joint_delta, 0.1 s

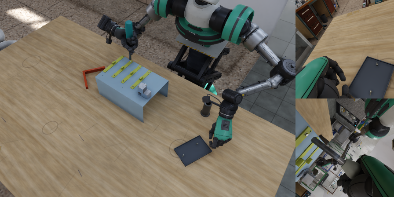R joints 35 33 6 114 113 -85 -135, 490 -138 259, 65 75 -10, -76 64 -12, 0, tips 15 52 119, 23 44 124, 5 36 118, -9 39 72, -22 37 69. L joints 51 70 -36 107 48 -69 68, 587 366 76, 11 -19 -97, -85 -53 1, 2, tips 17 -35 106, 18 -59 108, 7 -44 74, -10 -40 66, -22 -39 60. Torso joints 159. Base. Camera 1151 454 1013, -50 -38 -78, -60 80 -1

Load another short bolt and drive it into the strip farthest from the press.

R506503499502501499508500t514523485i490476485m499496497r500501494l501502491 L529463466526420400645499t500500500i500501500m500500501r500500500l500500500 T498
